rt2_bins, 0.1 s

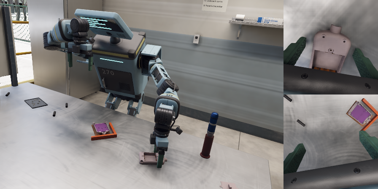R 498 -22 327, 0 0 -100, 0 100 0, 110. L 644 483 16, 0 -1 -100, 92 39 0, 96. Base. Camera 1428 613 603, -90 -27 -35, -32 94 10

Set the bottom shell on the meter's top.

0 128 128 128 128 128 128 0 128 128 128 128 128 127 33 128 128 128
